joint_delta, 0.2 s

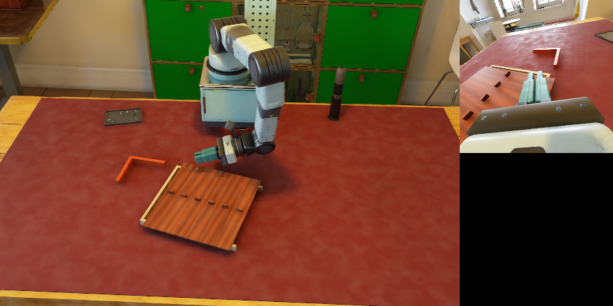R joints -21 73 4 125 -82 77 19, 302 -117 78, 17 -96 -24, -98 -17 0, 6. Camera 1525 59 1129, -77 -4 -64, -5 100 -1

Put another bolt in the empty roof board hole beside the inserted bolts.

R477526505468502514494494
